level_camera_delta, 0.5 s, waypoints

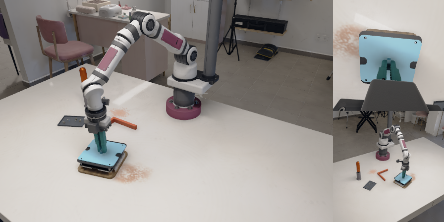R -234 631 743, 0 100 0, -96 0 27, 7. Camera 1455, 0 53 85, 100 0 0

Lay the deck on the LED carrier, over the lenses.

R496501502501499499493
